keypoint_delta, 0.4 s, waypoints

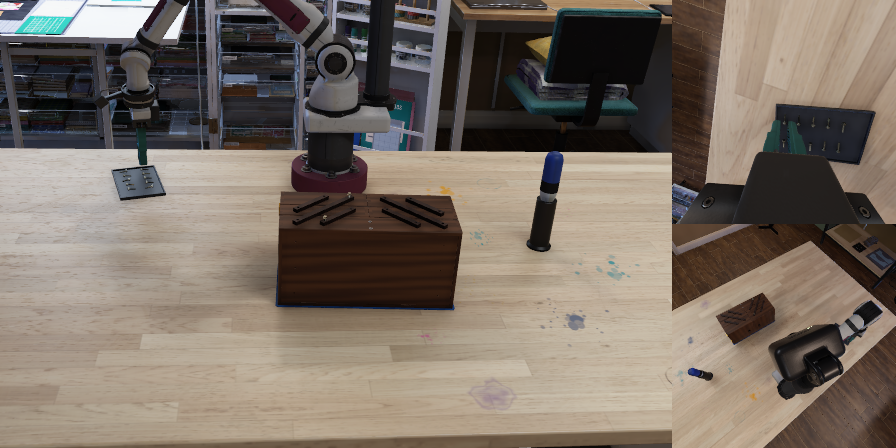R -400 770 1696, -4 99 13, 30 13 -94, 10. Camera 808, 2 48 88, 100 -4 0

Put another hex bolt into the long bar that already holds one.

R492518498498500499499500500
